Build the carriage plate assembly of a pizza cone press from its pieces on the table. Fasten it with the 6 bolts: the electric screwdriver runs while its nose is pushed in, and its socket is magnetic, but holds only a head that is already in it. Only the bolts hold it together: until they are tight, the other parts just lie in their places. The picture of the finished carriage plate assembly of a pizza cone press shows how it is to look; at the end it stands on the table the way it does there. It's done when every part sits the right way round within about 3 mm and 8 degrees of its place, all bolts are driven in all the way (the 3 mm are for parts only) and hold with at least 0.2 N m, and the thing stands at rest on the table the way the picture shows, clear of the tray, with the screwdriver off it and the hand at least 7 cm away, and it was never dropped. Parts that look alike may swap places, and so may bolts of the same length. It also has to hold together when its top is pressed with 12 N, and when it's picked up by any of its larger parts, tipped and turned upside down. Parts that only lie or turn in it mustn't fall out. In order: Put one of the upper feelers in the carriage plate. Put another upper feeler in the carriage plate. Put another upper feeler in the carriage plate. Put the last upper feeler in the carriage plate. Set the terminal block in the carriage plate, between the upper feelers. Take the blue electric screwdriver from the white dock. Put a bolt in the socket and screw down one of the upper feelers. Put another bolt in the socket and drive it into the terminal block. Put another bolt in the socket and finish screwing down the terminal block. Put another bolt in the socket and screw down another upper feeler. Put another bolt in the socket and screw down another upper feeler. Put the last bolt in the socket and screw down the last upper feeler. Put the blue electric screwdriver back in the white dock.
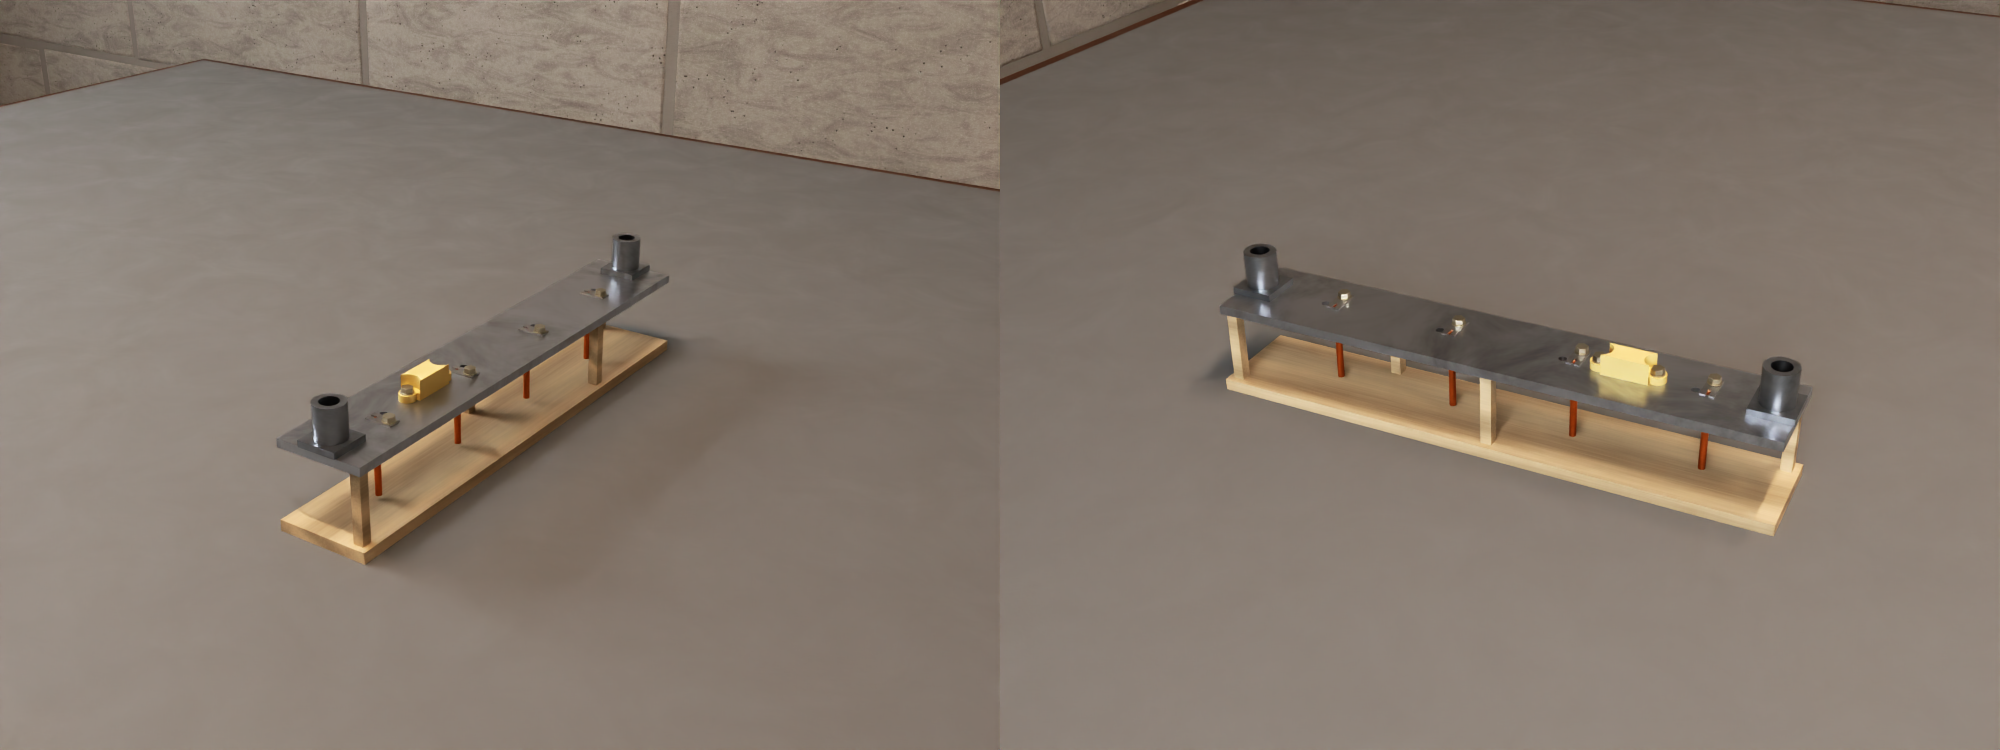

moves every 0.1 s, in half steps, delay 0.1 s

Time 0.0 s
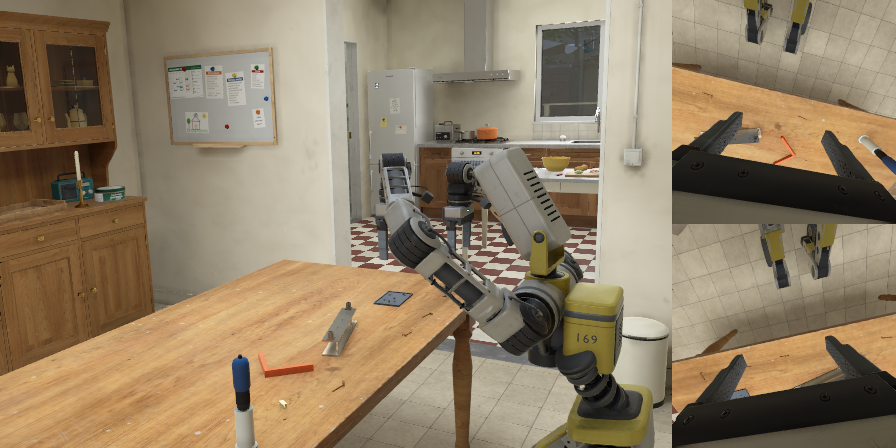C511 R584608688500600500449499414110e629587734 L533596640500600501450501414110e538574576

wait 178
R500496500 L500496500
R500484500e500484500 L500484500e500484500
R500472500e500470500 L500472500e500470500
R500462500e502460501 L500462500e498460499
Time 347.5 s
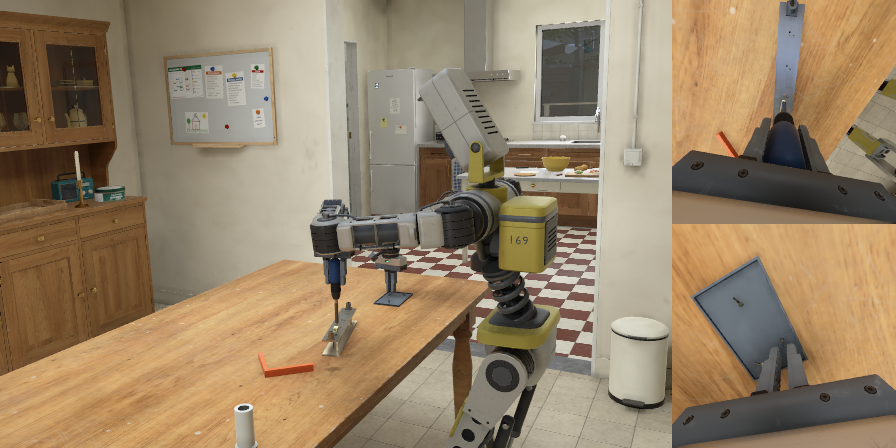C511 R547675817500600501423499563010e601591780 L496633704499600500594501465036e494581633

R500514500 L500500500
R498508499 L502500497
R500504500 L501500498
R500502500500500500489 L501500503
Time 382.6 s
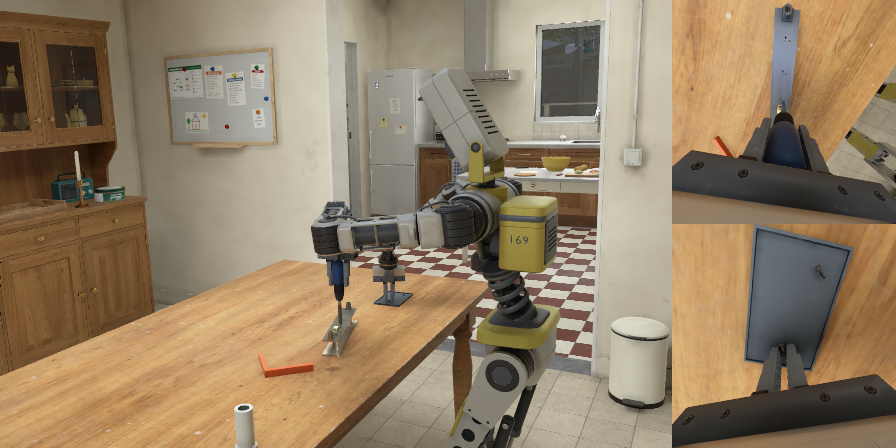C511 R543678794501600500600499496010e601583781 L499635706500600502594501465036e494582634

R500502500 L503498499
L503498502
L500498504
L496498502
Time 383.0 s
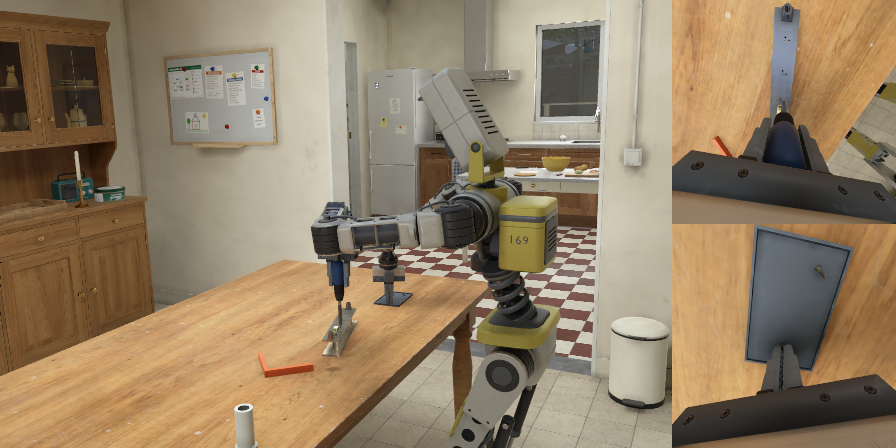C511 R543678794500600501600500496002e601582781 L499635706499600501594501465036e494582634

L498500499
L501502498
L500504500
L500504500
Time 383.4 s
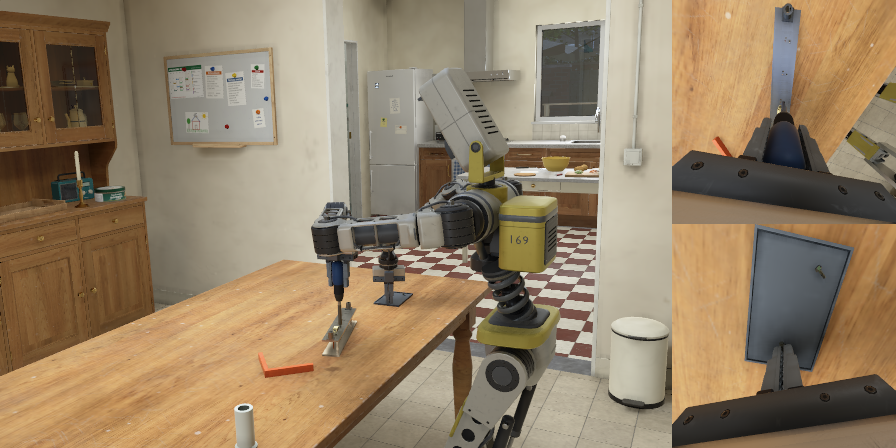C511 R543678794500600501600500496002e601582781 L499636706500600501594501465036e494582634

L501502498
L501500498
L500500500
L499500502
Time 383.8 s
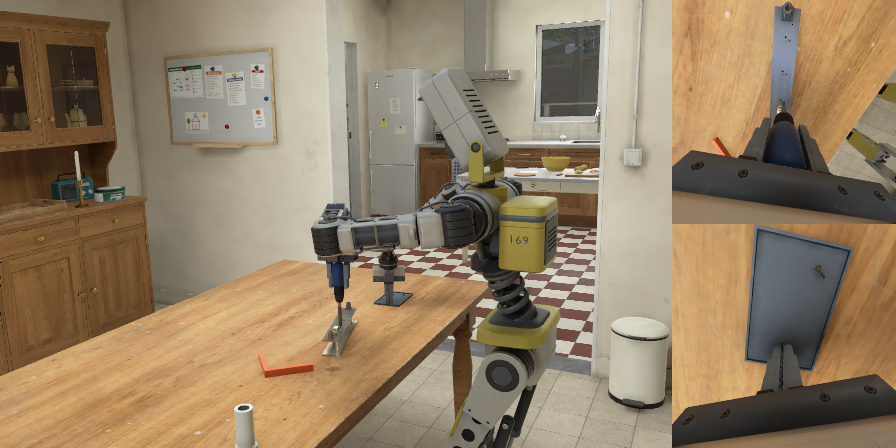C511 R543678794500600501600500496002e601582781 L499637706500600502593501465036e494583634

L498500499
hold
L503500499
L504502500
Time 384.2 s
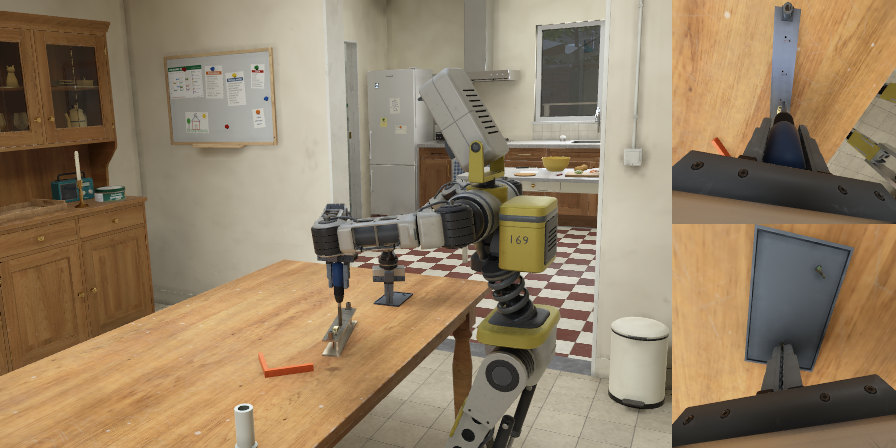C511 R543678794500600501600500496002e601582781 L499637706500600502594501465036e494583634

L502502501
hold
hold
hold
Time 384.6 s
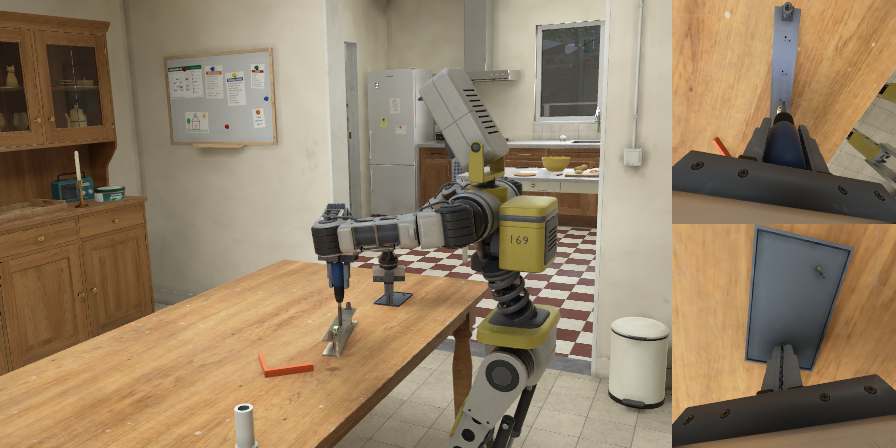C511 R543678794500600501600500496002e601582781 L499637706499600501593501465036e494583634

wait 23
L500504500
R500496500 L500506500
R500488500 L498510499
R497472498499494502500 L498510499
R494456491495488504500 L498510499
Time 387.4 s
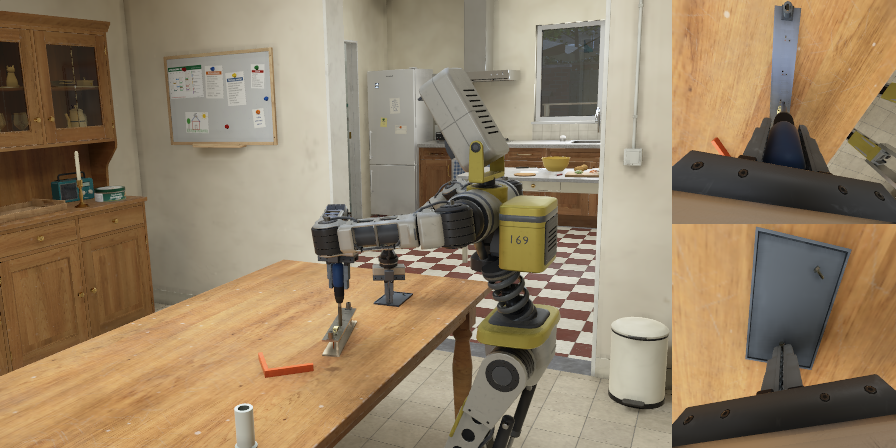C511 R543677794500600501600500496002e601582781 L499637706499600501593501465036e494583634

R487438480493476507500
R480426468491464511500 L500510500
R471420457489452517500
R462420449488444523500
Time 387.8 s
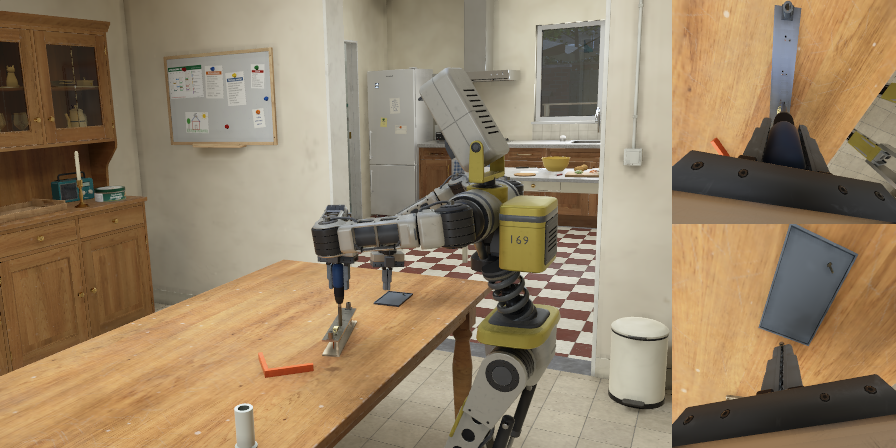C511 R539662789494600495598507517002e606576783 L499638706499600502594501465036e494583634

R459432442488438526500
R456450438489434531500
R457472434492430535500
R455488430496430540500
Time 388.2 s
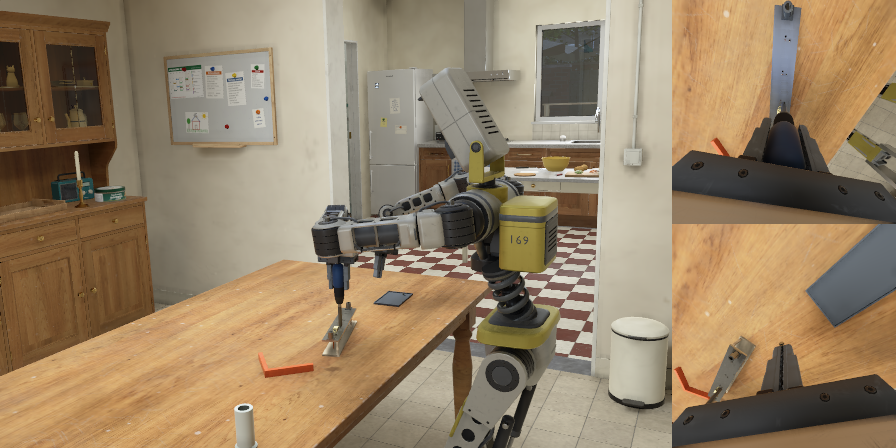C511 R530649776478596481576529559002e610574784 L499638706499600501594501465036e494583634

R451494428498430544500
R452496431501432546500 L500508500
R453498429503434550500e492526497
R456498428507436552500 L500510500
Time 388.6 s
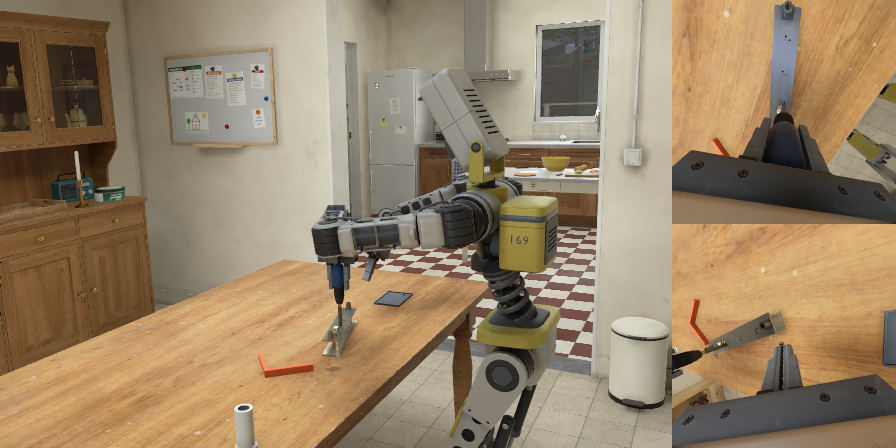C511 R520648761463586465524545586002e610579783 L499638706499600501594501465036e494583634

R455502430512438555500
R455508430512440558500
R456520431515444562500 L498510499
R460532433516450563500
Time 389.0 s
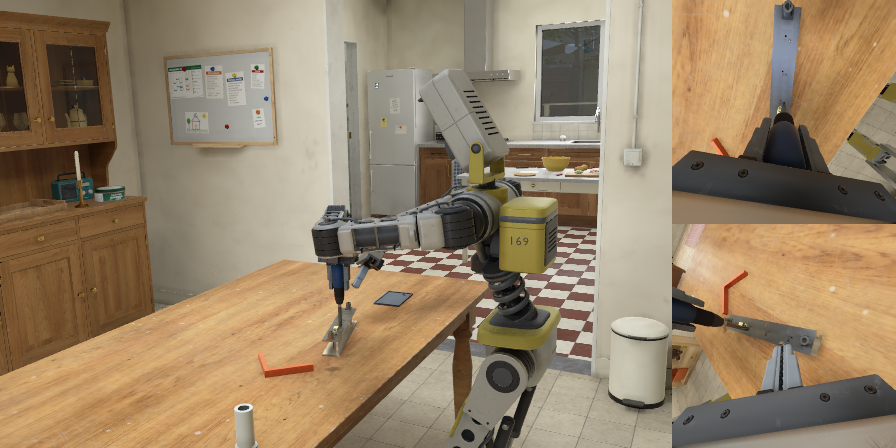C511 R512648747451573453472538588002e607587782 L499638706499600501594501465036e494584634

R464544441516458556500
R468552451515466548500
R477550466512478534500
R487544480508488522500
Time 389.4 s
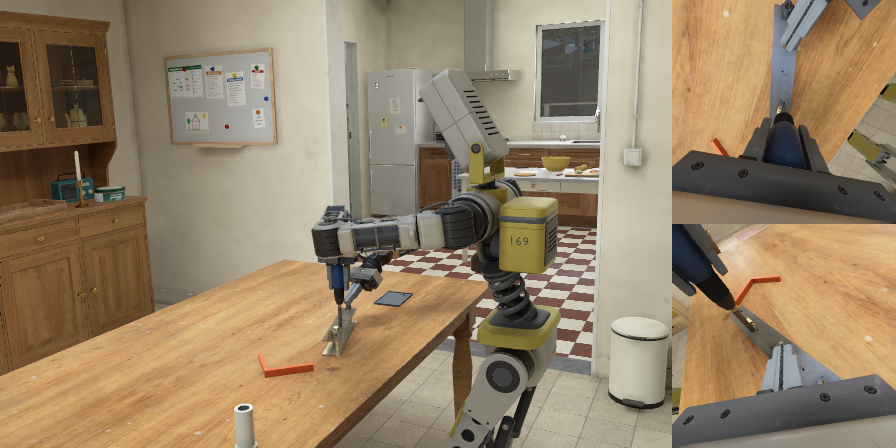C511 R503659733440555442433506574002e604603776 L499638706500600501594501465036e494584634

R494532491505494510500
R498524499502498504500 L499510502
R498514503
hold
